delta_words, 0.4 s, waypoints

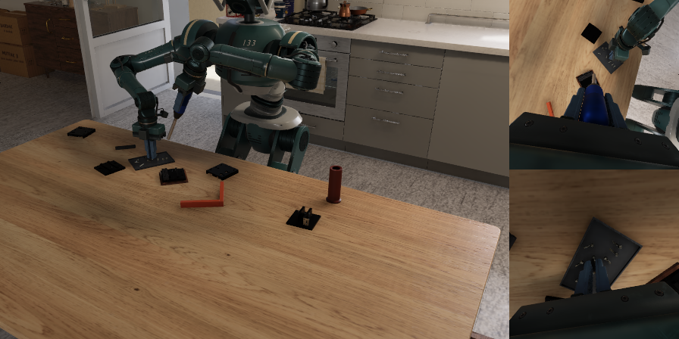R -382 768 1657, 0 100 0, 94 0 -34, 7. L -232 514 1481, -39 88 26, 42 -8 90, 35. Base. Camera 1551, 0 45 89, 100 0 0

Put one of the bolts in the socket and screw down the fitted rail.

R down 10 open 1 L up 1 tipaway 0 close 35 B500500500
